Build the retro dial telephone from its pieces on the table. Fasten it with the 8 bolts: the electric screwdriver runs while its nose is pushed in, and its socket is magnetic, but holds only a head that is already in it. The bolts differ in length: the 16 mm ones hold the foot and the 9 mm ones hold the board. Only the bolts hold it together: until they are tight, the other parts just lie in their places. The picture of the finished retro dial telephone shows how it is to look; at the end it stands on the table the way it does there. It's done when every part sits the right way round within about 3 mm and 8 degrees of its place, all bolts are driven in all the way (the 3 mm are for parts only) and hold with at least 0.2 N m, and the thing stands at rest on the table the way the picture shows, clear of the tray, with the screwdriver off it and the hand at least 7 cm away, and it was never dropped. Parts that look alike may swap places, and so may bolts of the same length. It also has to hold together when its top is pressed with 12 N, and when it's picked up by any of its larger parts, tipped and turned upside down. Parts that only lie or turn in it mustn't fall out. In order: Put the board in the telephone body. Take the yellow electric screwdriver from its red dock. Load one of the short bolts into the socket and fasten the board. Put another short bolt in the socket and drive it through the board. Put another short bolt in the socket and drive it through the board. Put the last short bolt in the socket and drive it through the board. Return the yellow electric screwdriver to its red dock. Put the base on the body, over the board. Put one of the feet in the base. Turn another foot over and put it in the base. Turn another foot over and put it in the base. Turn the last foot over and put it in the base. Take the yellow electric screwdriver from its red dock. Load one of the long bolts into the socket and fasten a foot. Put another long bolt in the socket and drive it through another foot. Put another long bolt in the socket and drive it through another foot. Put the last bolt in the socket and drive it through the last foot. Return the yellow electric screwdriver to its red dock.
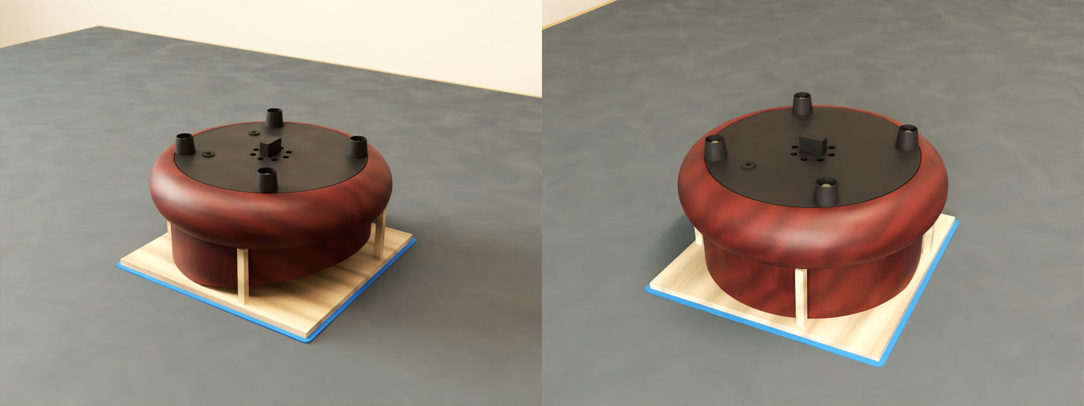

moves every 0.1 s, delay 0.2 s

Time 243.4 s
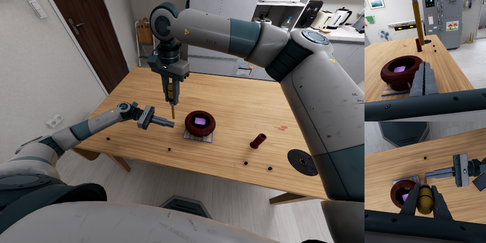C550 R491590349499600499414500552029e573535330 L491632350596521481481500402002e370609299

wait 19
R501500499
R501504499
R501510499
R500518499
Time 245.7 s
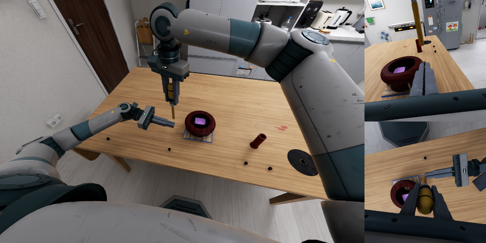C550 R491590349499600499414500552029e573536330 L491632350596521481481500402002e370609299

R500523499
R500523499
R501518499
R501512499
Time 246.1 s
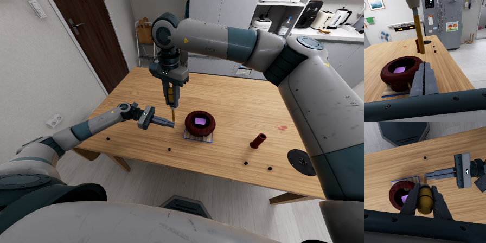C550 R491597349499600499414500552029e573540330 L491632350596521481481500402002e370609299

R501507499 L501498498
R501504498
R501502499
R501502499
